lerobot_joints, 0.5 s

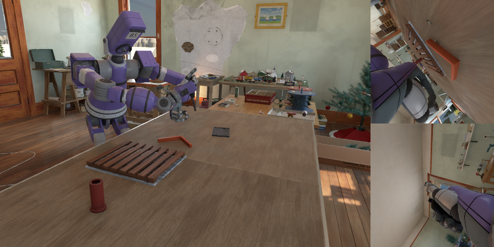R joints 113 2 -98 58 55 51 133, 554 221 1091, -53 69 49, 84 49 22, 0, tips 67 95 79, 21 34 77, 5 30 65, -11 30 63. L joints 78 67 -70 127 -8 -32 -19, 569 179 869, 97 18 -14, -14 96 26, 0, tips 19 -40 107, 19 -52 108, 7 -45 62, -10 -43 56. Torso joints 320. Base. Camera 1610 -568 1237, -78 56 -29, 57 82 2
{"right_j1.pos": 112.9, "right_j2.pos": 2.4, "right_j3.pos": -97.6, "right_j4.pos": 58.2, "right_j5.pos": 54.9, "right_j6.pos": 51.3, "right_j7.pos": 133.4, "right_grip.pos": 0, "right_thumb_x.pos": 66.9, "right_thumb_y.pos": 94.8, "right_thumb_z.pos": 79.3, "right_index_x.pos": 20.9, "right_index_y.pos": 34.5, "right_index_z.pos": 77.4, "right_middle_x.pos": 5.1, "right_middle_y.pos": 29.7, "right_middle_z.pos": 65.4, "right_ring_x.pos": -10.9, "right_ring_y.pos": 29.6, "right_ring_z.pos": 63.5, "left_j1.pos": 78.5, "left_j2.pos": 66.9, "left_j3.pos": -69.6, "left_j4.pos": 126.6, "left_j5.pos": -8.5, "left_j6.pos": -32.0, "left_j7.pos": -19.0, "left_grip.pos": 0, "left_thumb_x.pos": 18.9, "left_thumb_y.pos": -39.8, "left_thumb_z.pos": 106.8, "left_index_x.pos": 19.1, "left_index_y.pos": -51.5, "left_index_z.pos": 108.4, "left_middle_x.pos": 6.5, "left_middle_y.pos": -44.7, "left_middle_z.pos": 62.5, "left_ring_x.pos": -10.3, "left_ring_y.pos": -43.0, "left_ring_z.pos": 55.5, "t1.pos": 320.0, "forward.pos": 0.0, "left.pos": 0.0, "turn_left.pos": 0.0}

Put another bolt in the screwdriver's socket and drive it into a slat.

{"right_j1.pos": 113.1, "right_j2.pos": 2.5, "right_j3.pos": -97.6, "right_j4.pos": 58.3, "right_j5.pos": 54.9, "right_j6.pos": 51.2, "right_j7.pos": 133.4, "right_grip.pos": 0, "right_thumb_x.pos": 63.7, "right_thumb_y.pos": 96.0, "right_thumb_z.pos": 79.3, "right_index_x.pos": 21.1, "right_index_y.pos": 34.3, "right_index_z.pos": 73.2, "right_middle_x.pos": 5.0, "right_middle_y.pos": 31.8, "right_middle_z.pos": 62.4, "right_ring_x.pos": -11.0, "right_ring_y.pos": 31.3, "right_ring_z.pos": 62.8, "left_j1.pos": 78.7, "left_j2.pos": 67.9, "left_j3.pos": -69.3, "left_j4.pos": 125.6, "left_j5.pos": -7.9, "left_j6.pos": -30.0, "left_j7.pos": -18.8, "left_grip.pos": 0, "left_thumb_x.pos": 19.9, "left_thumb_y.pos": -56.8, "left_thumb_z.pos": 93.8, "left_index_x.pos": 22.5, "left_index_y.pos": -37.1, "left_index_z.pos": 98.1, "left_middle_x.pos": 6.5, "left_middle_y.pos": -44.8, "left_middle_z.pos": 63.0, "left_ring_x.pos": -10.3, "left_ring_y.pos": -42.8, "left_ring_z.pos": 55.6, "t1.pos": 320.0, "forward.pos": 0.0, "left.pos": -0.1, "turn_left.pos": 0.0}
